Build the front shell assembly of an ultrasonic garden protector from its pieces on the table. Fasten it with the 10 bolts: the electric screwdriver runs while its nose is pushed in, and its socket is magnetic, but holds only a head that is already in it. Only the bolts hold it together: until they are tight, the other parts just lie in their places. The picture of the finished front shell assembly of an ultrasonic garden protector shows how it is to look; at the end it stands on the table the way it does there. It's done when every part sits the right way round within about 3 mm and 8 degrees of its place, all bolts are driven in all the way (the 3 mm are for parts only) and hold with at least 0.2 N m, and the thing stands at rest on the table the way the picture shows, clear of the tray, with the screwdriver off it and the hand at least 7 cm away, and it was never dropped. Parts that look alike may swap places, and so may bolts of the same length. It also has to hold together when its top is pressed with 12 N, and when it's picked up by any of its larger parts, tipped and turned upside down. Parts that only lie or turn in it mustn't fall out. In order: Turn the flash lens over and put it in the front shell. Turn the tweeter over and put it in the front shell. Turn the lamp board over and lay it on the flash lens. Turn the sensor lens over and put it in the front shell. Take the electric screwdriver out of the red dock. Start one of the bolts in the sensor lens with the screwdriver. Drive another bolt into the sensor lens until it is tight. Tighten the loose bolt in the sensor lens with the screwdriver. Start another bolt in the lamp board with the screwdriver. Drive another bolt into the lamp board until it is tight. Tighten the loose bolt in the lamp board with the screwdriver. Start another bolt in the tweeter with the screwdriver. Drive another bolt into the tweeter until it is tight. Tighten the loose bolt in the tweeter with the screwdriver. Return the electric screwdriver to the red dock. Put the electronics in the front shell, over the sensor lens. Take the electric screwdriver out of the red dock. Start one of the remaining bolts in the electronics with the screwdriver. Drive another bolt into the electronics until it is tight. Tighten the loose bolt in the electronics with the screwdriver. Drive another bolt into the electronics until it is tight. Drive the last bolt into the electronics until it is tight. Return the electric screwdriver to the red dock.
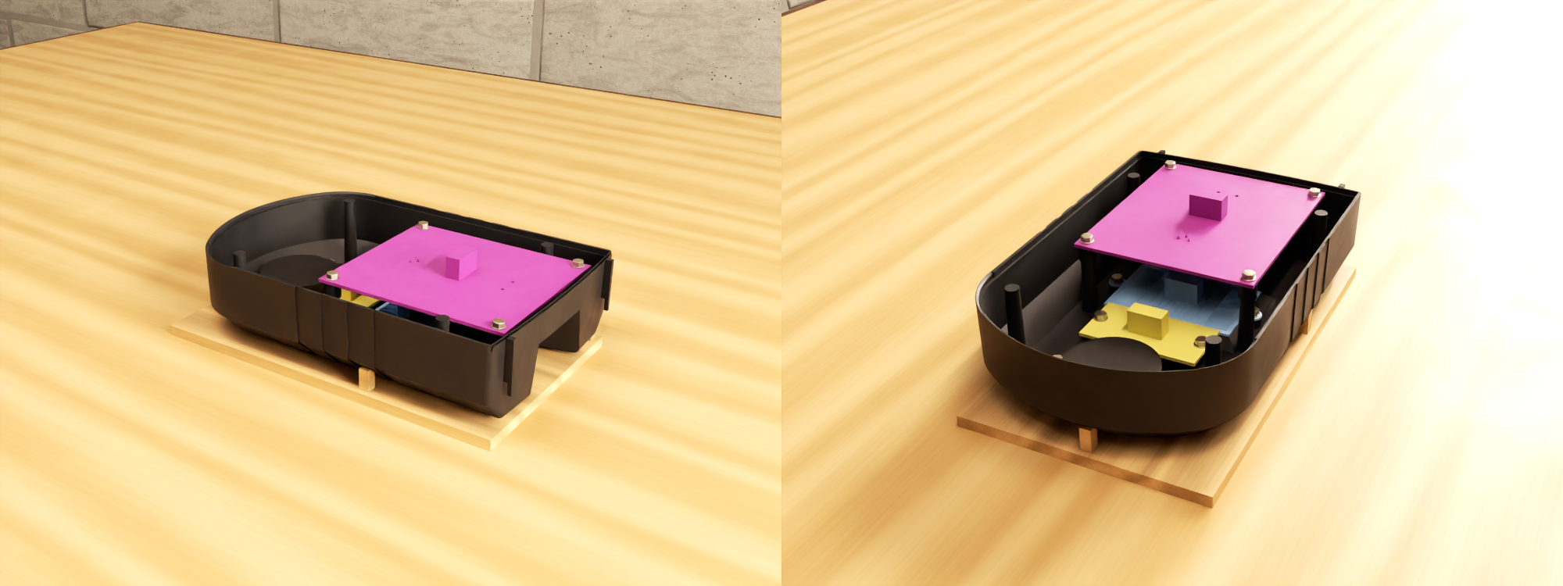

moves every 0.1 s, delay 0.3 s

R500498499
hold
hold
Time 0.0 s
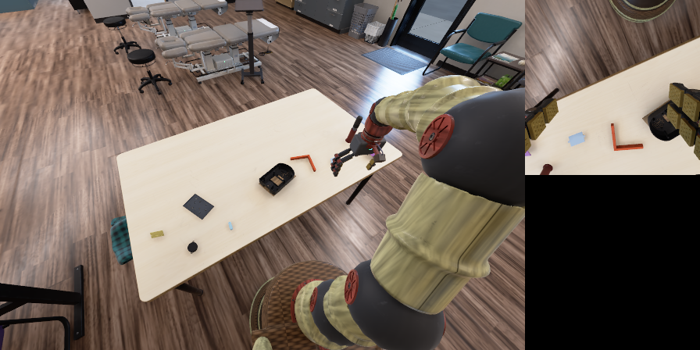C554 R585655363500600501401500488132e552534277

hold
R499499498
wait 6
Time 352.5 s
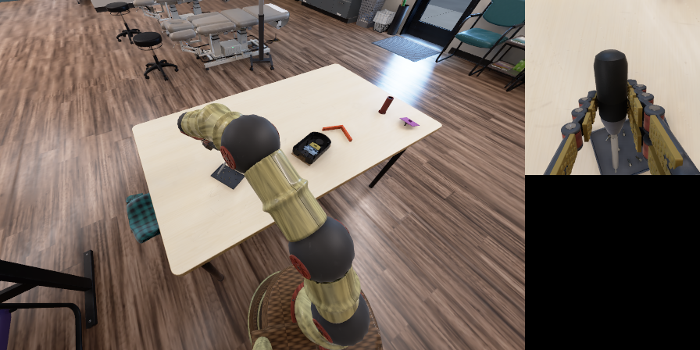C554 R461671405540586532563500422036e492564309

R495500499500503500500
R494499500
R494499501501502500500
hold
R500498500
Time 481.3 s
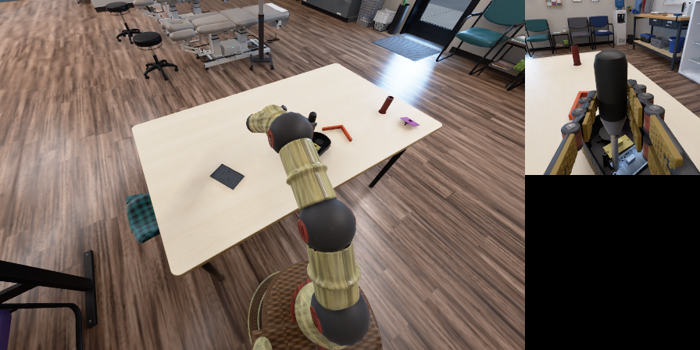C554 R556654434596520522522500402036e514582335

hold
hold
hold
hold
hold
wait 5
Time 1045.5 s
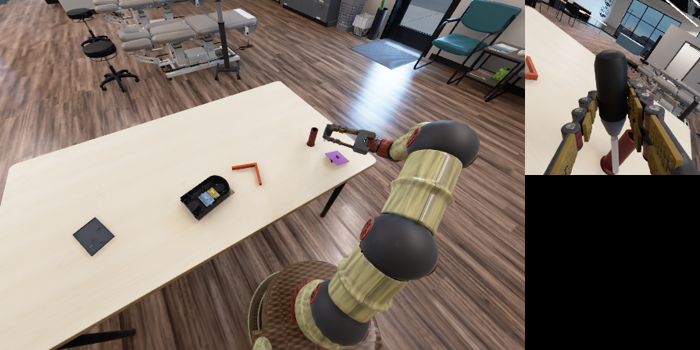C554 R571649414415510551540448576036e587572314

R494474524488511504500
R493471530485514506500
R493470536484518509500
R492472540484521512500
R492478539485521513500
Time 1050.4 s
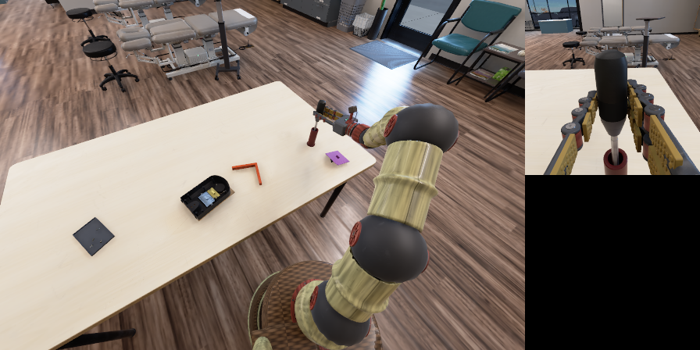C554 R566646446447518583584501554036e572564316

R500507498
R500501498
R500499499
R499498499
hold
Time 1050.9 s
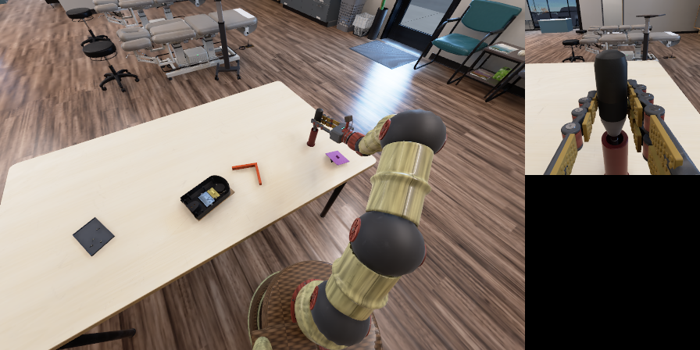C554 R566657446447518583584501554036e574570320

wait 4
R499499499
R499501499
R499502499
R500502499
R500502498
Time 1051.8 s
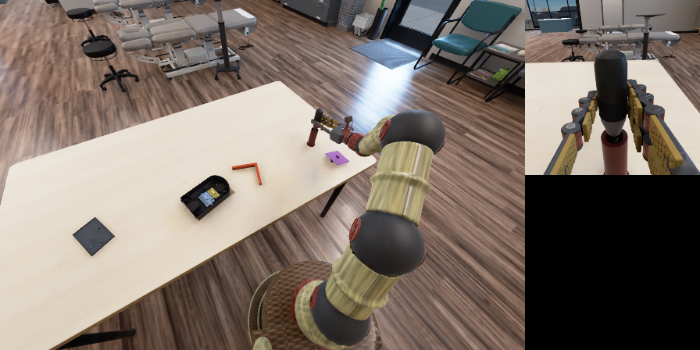C554 R566657446447518583584501554036e574570320

R500502498
R499502499
R499503499
R499503499
R499502499
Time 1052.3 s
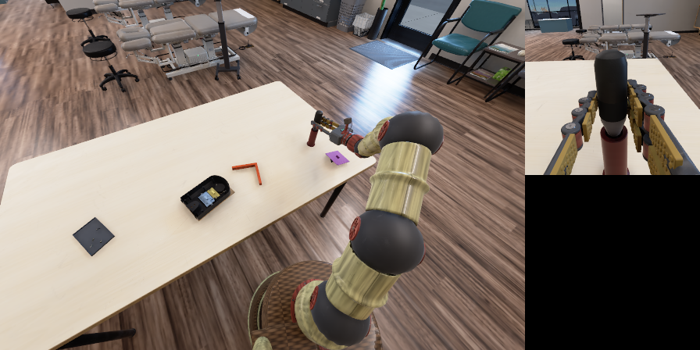C554 R567659446447518583584501554036e574571321

R499497499
hold
hold
hold
hold
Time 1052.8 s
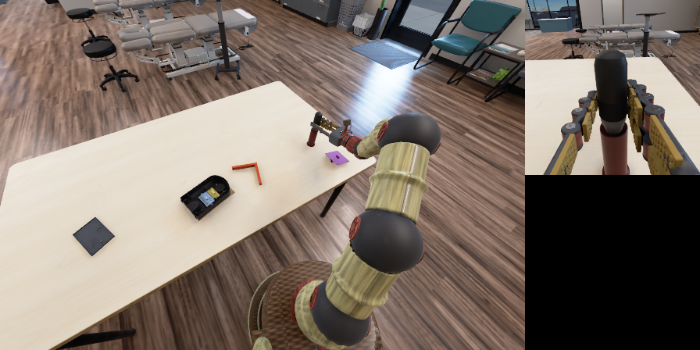C554 R567661446447518583584501554036e575573322

hold
hold
hold
hold
R499498499500500500520
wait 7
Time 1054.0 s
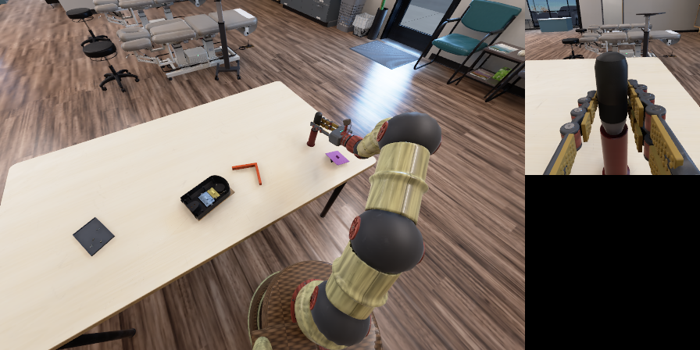C554 R566661446447518583584501554041e575572322

R501498498501500500503
R502497495
R505497491500500500505
R507495486
R510494481500500500505
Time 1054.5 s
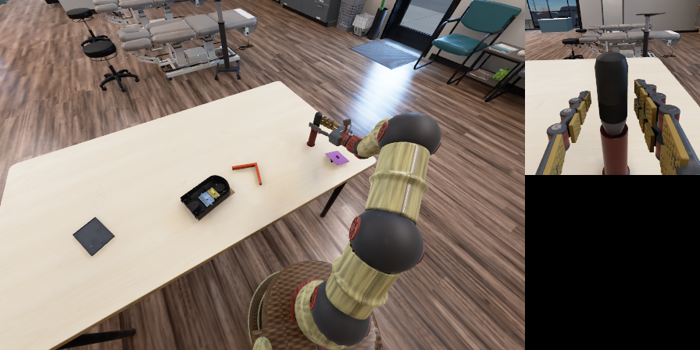C554 R567661446447517583584501554060e575573322

R513493477
R514494477
R513494480
R509496484
R506497489
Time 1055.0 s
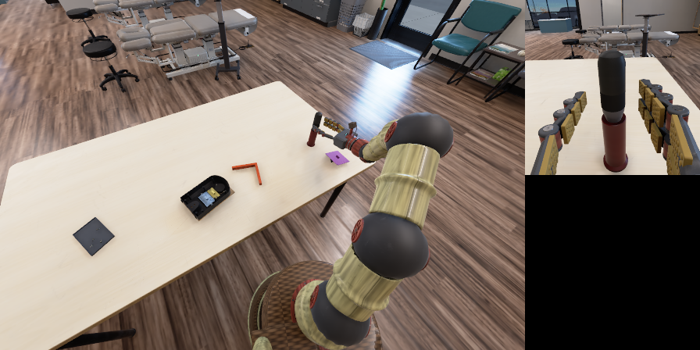C554 R571660439447517583584501554069e577570317

R503498494
R501498497
hold
hold
hold
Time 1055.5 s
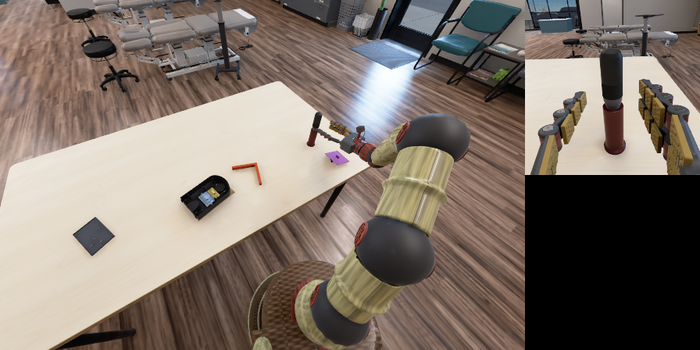C554 R576658432447517583584501554069e579567314

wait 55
R500498498500500498500
R501498498501499494503
R502499497502497488500
R504500497502494482497
R506500496503492476500
R508500496504490472495
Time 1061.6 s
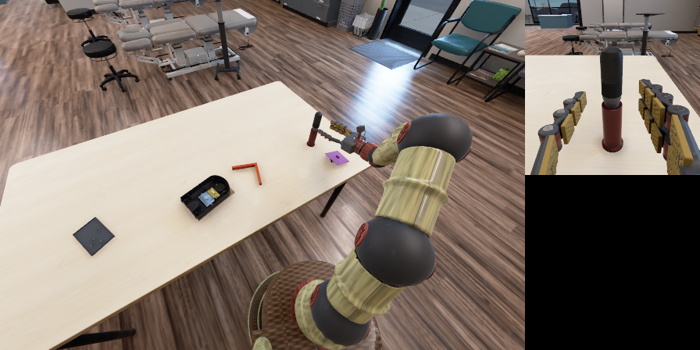C554 R576658432447520582584496555069e579567313

R508501495504489470505
R508502495504487470490
R508502496504486471492
R509502496503484472500
R508503495503483473497
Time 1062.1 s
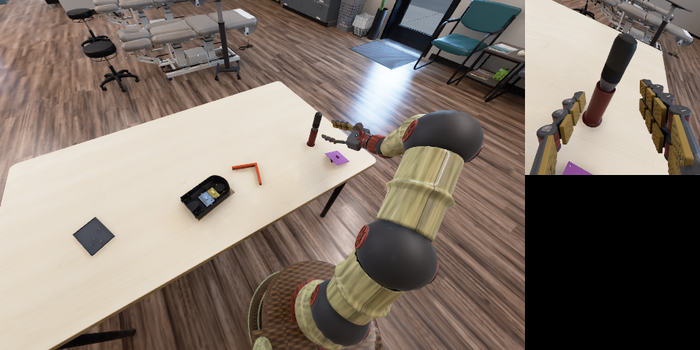C554 R580660430447539575563459566067e579563310

R508503495503482473496
R507504495503480474500
R508503495503479475495
R508505494502478477500
R508505495502477478500
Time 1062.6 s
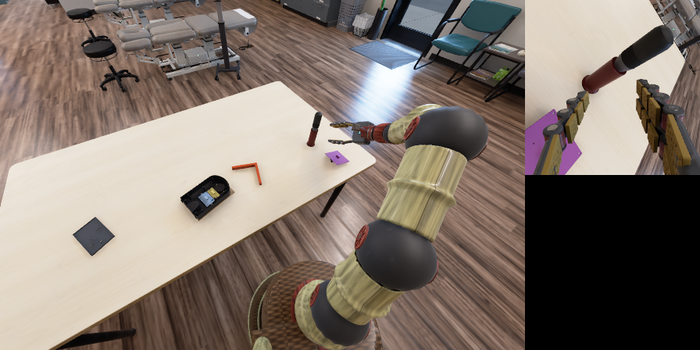C554 R585662428450559563515434574063e578561309

R509505495502476479500
R509506495502475480497
R508507495501474481507
R508506495501473482500
R507508495500472484500
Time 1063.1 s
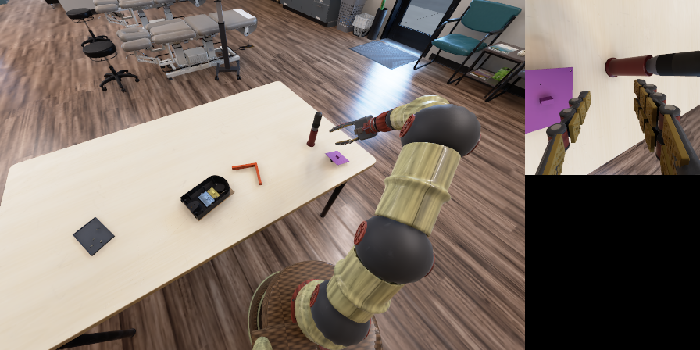C554 R589666426454576546460436566056e577562312

R508507495500472486500
R508508495500471487500
R508508494499470488497
R508508495499470489507
R508509495498470491500
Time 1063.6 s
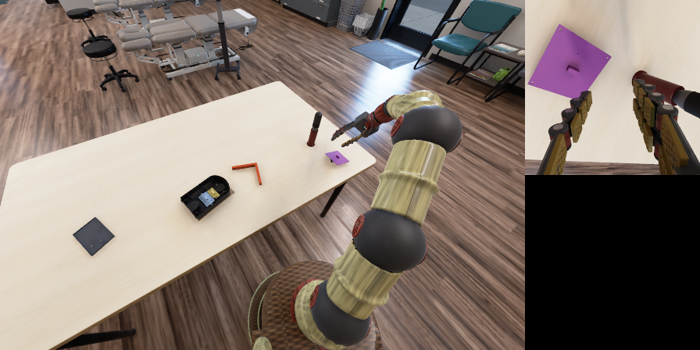C554 R594671423460588526419453534055e578567319

R508509495498469492500
R508510495497469493500
R508509495497470495514
R507508495496473497500
R505506496497479498495
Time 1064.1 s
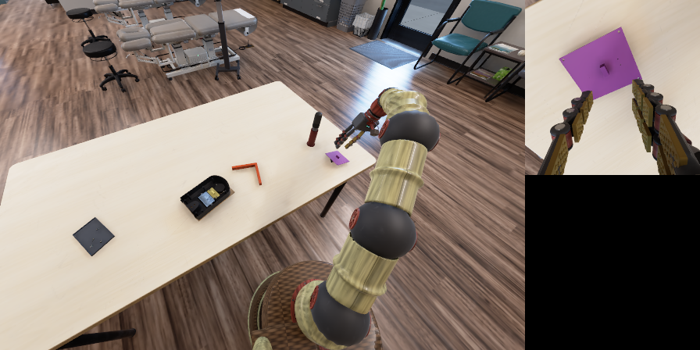C554 R598676420467594503406468486052e579576327

R503503496498486499500
R501500497499492499500
hold
hold
hold
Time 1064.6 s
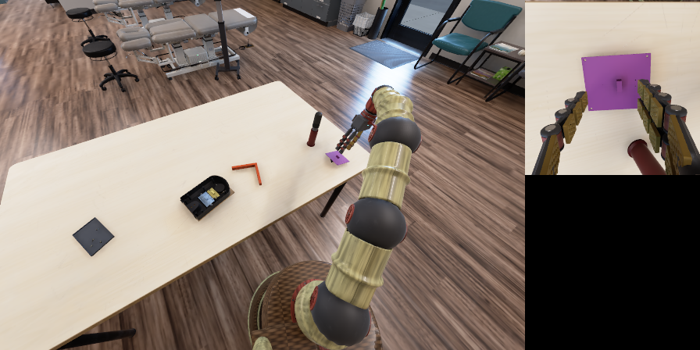C554 R602680418473595487417470453066e580585334

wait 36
R499498498500500500496
R498500498
R497502498500500500486
R495505497
R493507495500500500475
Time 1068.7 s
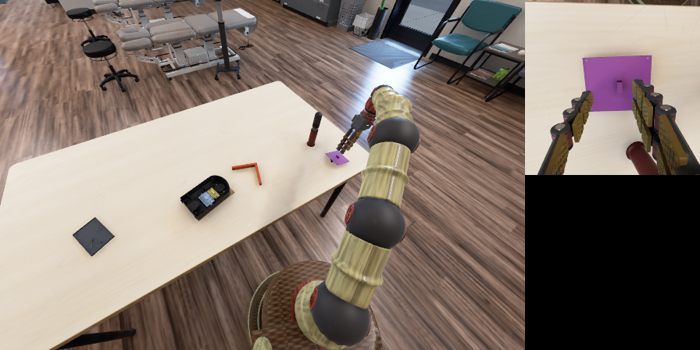C554 R602680418474595486417470453052e579586335

R491509494
R491510494500500500485
R492510495
R494509496
R495507497
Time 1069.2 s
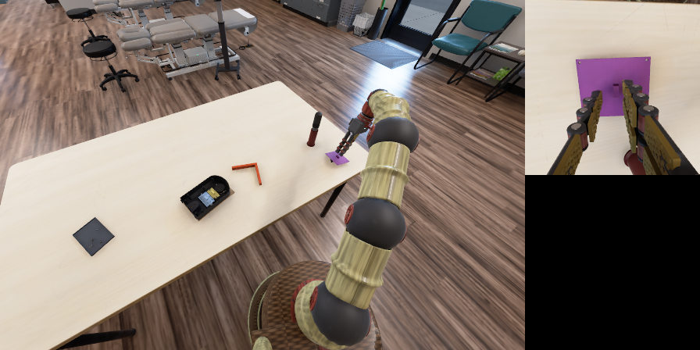C554 R599684417473595486417470453022e578585335

R496506497
R497505497
R498502498
R499500499
hold
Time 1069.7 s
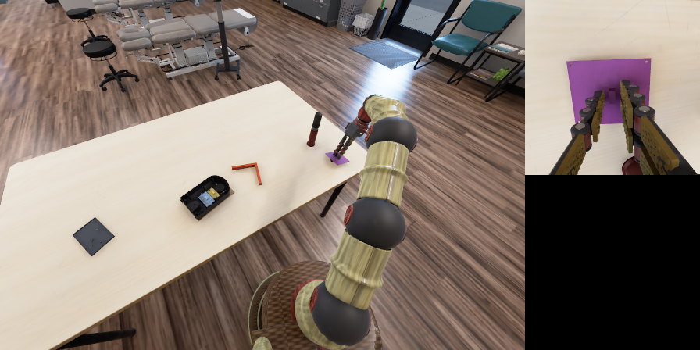C554 R597689416473595486417470453021e577585335

R500498499500500501486
hold
hold
hold
hold
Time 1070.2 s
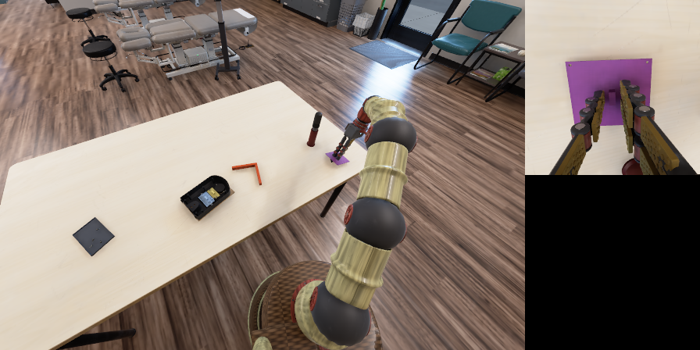C554 R597690416473595486418469453021e578586335

R499498498
R499498498500500499497
hold
hold
hold
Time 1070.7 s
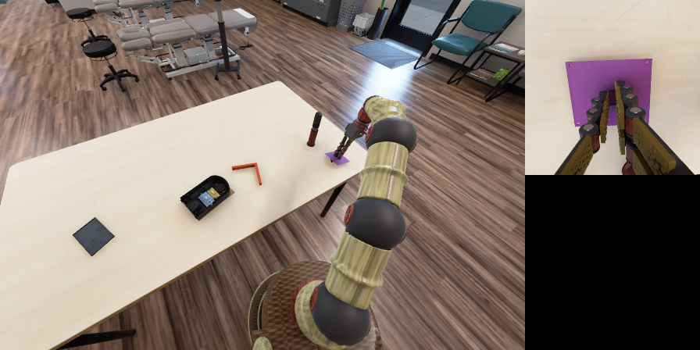C554 R596690415472595485418469453007e578586335

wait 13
R499495499
R497491498
R491486496501500500500
R482484492
R470482488501499499500
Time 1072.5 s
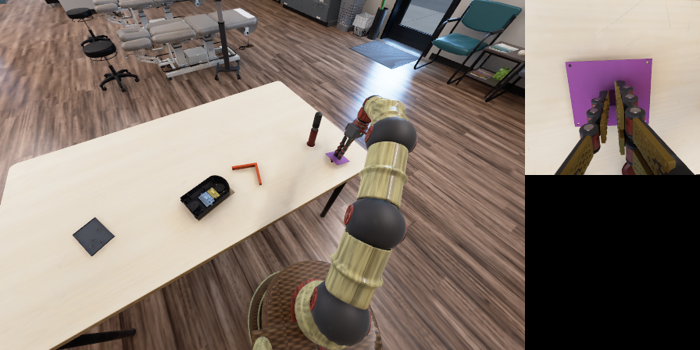C554 R596689415473595485417469453007e577586335

R460484484501498498500
R454485481502498498500
R452485479502498498500
R452485479502498498500
R451486480501498498500
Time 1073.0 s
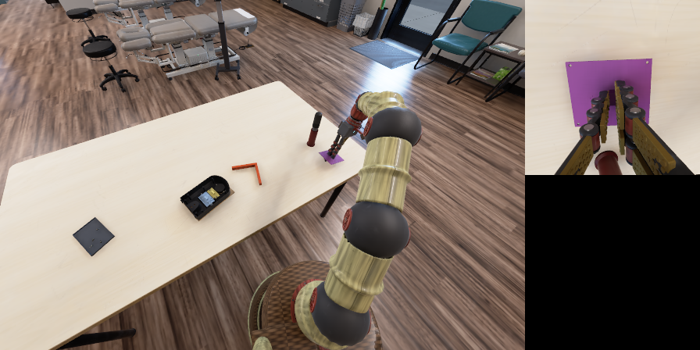C554 R583683410475596487418472451007e571575330

R450487480501498499500
R448486479501497499500
R448485479502497499500
R447486478502498498500
R447487477501498498500
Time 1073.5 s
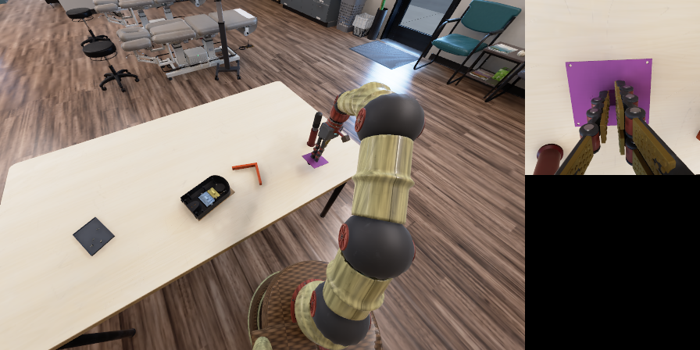C554 R559677401479597489418477447007e557560319

R446488477501498498500
R446489478501498499500
R446490477501498499500
R447491478501497499500
R448493478502497499500
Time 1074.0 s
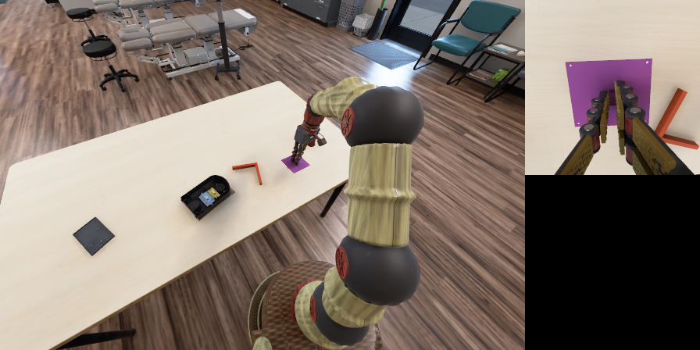C554 R532671390484598492420482443007e544550307

R448494479502498499500
R448495478501498498500
R447496478501498498500
R447497478501498499500
R448497478501497499500
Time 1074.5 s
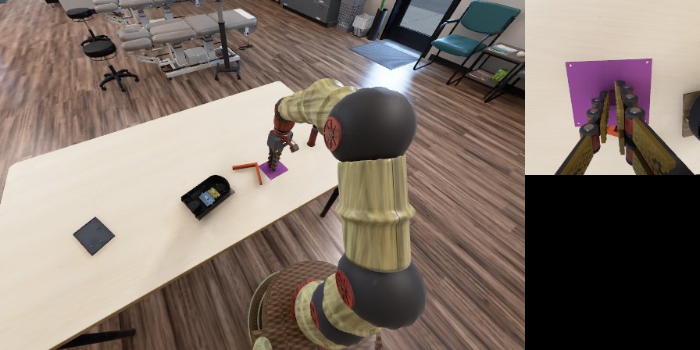C554 R505668380487599495422487439007e533545296

R448498478501497499500
R448499479502498499500
R448500479502498499500
R448500478501498499500
R447501478501497499500
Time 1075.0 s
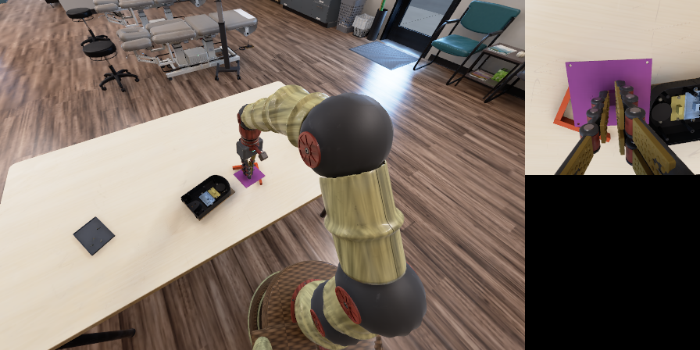C554 R478667369492600497424492436007e523543291

R448502478501497499500
R448502478501498498500
R449502478501498498500
R451502480502498499500
R457502482501498500500
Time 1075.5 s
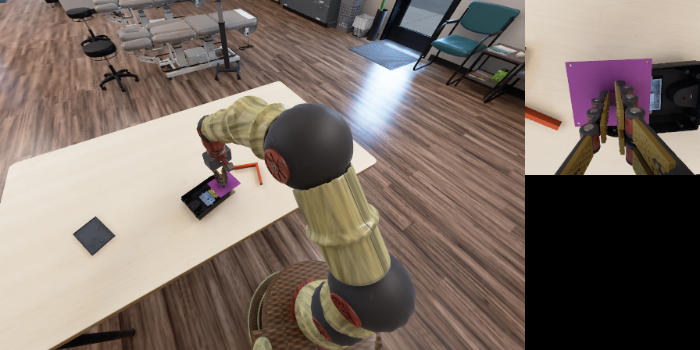C554 R452669359496600499426496432007e512545288

R465501485501498500500
R476500490
R486500493500499500500
hold
hold
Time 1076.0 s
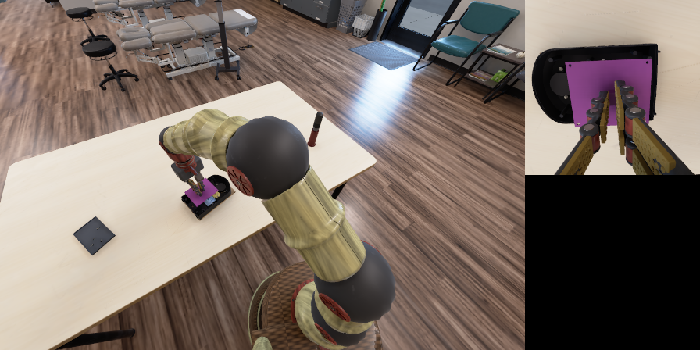C554 R430671350499600501429500430007e500549288

hold
R501498499
hold
hold
hold
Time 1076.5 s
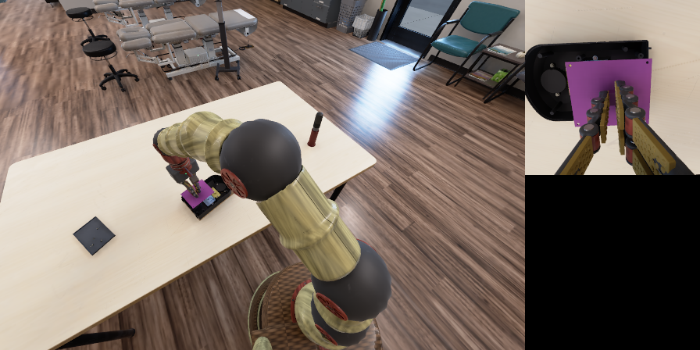C554 R427671349499600501429500430007e497550288

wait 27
R501499499
R502500499
R502502498
R502504498
R502506497
R502507498500500501500
R502506498
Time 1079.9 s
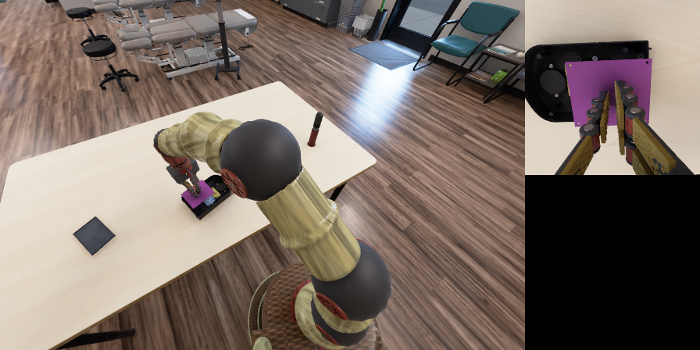C554 R427672349499600501429500430007e497550288

R501505499
R501504499
R501502499
R501500499500500500500
hold
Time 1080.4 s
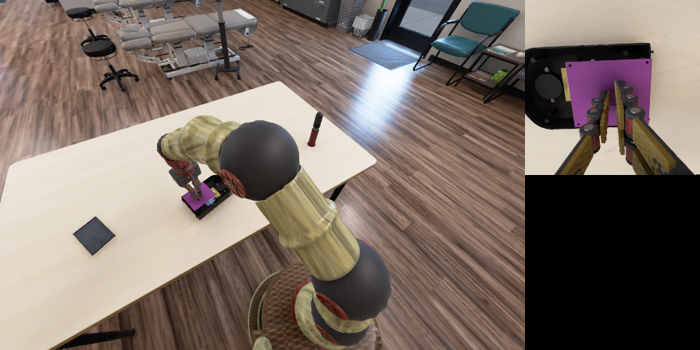C554 R428676348498600501429500430007e497551288

hold
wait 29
R501499500
hold
R501500500
R501499500
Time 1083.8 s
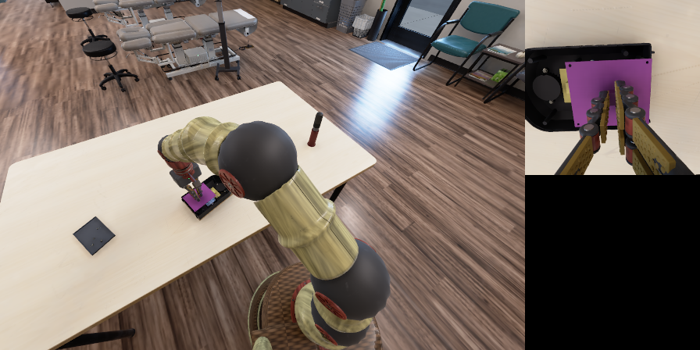C554 R428677348498600501429500430007e496552289

R501499500
R501499500
hold
R501499499
hold
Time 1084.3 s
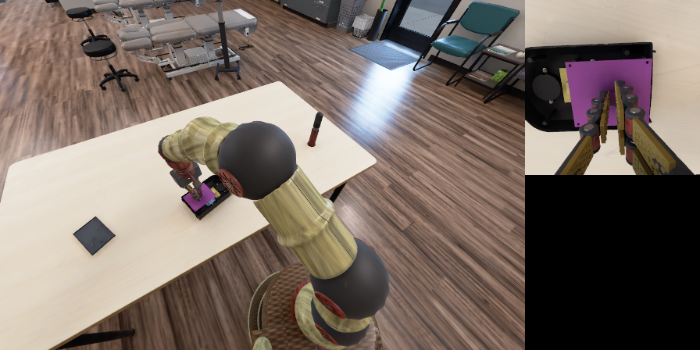C554 R428677349499600501429500430007e496552289

hold
R501499499
hold
R502499499
R502500499
hold
R501500499
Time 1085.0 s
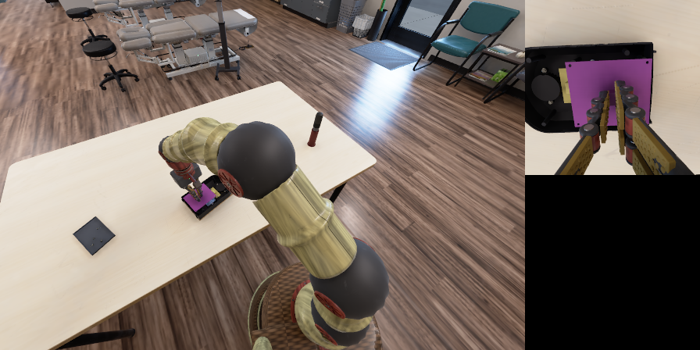C554 R428678349498600501429500430007e496552289

R501500499
R501500499
hold
R501499500
hold
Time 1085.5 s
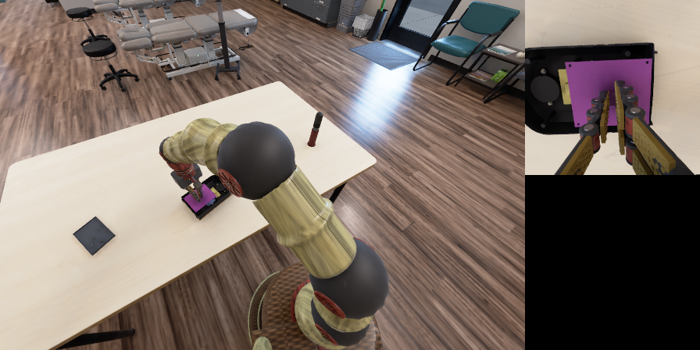C554 R428679349498600501429500430007e496552289

R501499499
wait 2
R501499499
R501500499
R501501499
R501501499
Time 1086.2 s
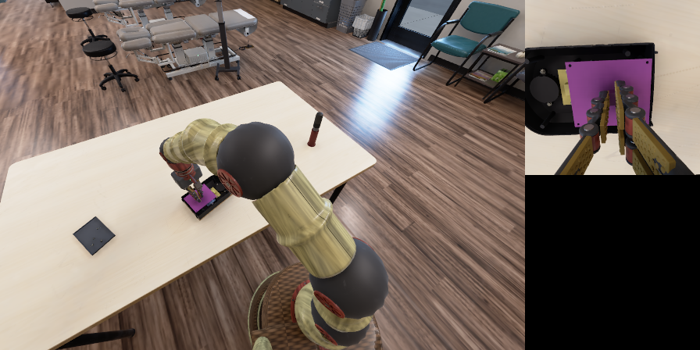C554 R428679349498600501429500430007e495553289

R501502499
R501502499
R501501499
R501501499
hold
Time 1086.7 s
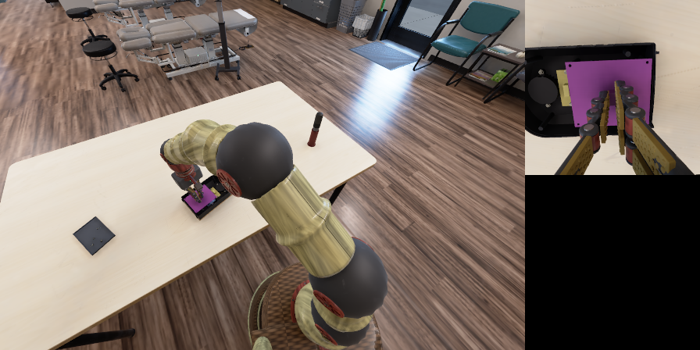C554 R428681349498600501429500430007e495553290

R501501499
R501501500
R501498499
hold
hold
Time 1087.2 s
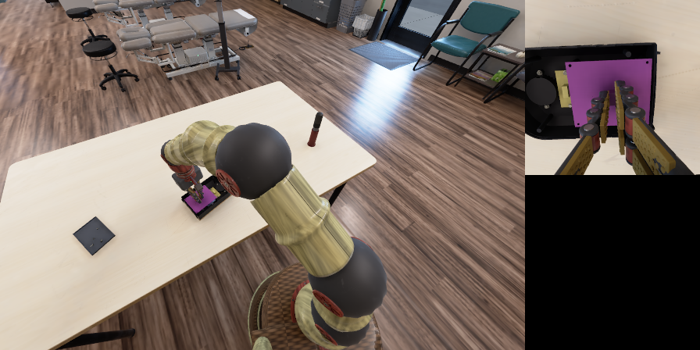C554 R428682349498600501429499430007e495554290

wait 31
R501498499500500500507
hold
hold
hold
hold
hold
hold
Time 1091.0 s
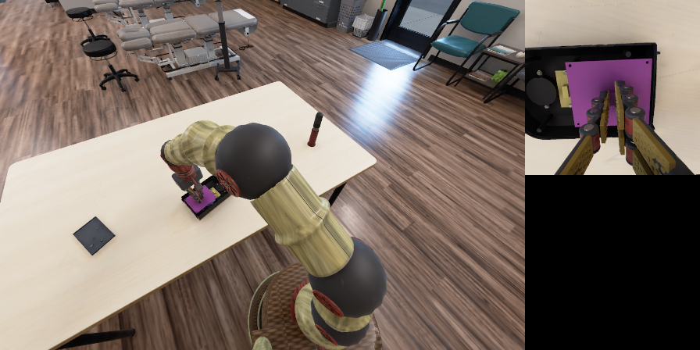C554 R428682349499600501429500430007e495554290

R501495500
R501491500500500500505
R501485499
R501481499500500500513
R501476499
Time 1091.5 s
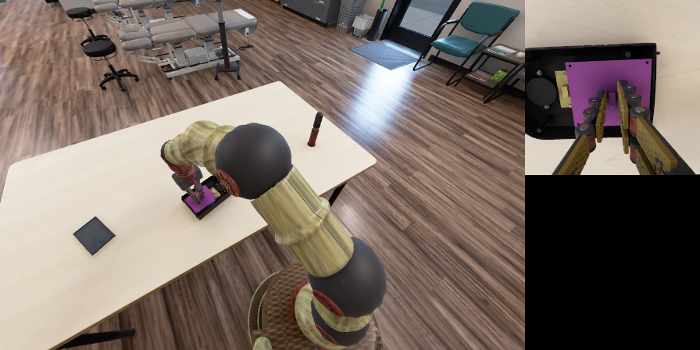C554 R428682349499600501429500430014e495553290

R501475500500500500513
R501479499
R501487499
R501493499
hold
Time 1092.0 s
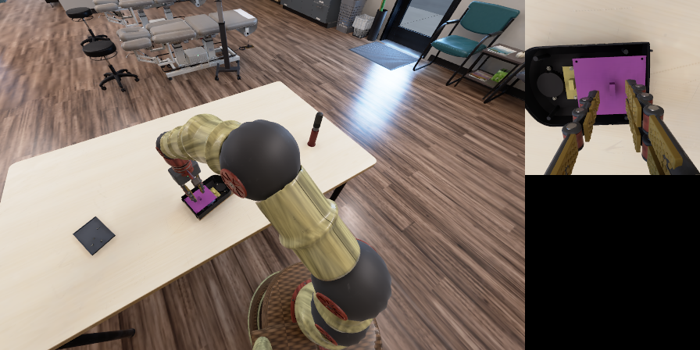C554 R428672349499600501429500430038e497550288

hold
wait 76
R504498501
R507496504500499499503
R515493510501497496500
R521491515502495493506
